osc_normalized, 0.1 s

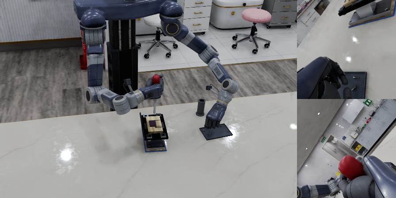R 380 17 328, -77 63 10, 63 77 8, 0, tips 35 63 103, 20 35 71, 6 36 68, -9 32 63, -22 31 60. L 476 279 25, 2 -4 -100, -49 87 -4, 0, tips 18 -35 106, 19 -58 108, 6 -43 74, -10 -40 66, -21 -39 60. Base. Camera 1620 -558 1149, -76 32 -57, 38 93 2

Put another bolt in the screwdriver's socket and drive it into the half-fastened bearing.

[0.000, 0.000, 0.000, 0.000, 0.000, 0.000, 1.00, 0.000, 0.000, 0.000, 0.000, 0.000, 0.000, 0.000, 0.000, 0.000, 0.000, 0.000, 0.000, 0.000, 0.000, 0.000, 0.003, -0.004, -0.012, 0.000, 0.000, 0.000, 1.00, 0.000, 0.000, 0.000, 0.000, 0.000, 0.000, 0.000, 0.000, 0.000, 0.000, 0.000, 0.000, 0.000, 0.000, 0.000, 0.000, 0.000, 0.000]
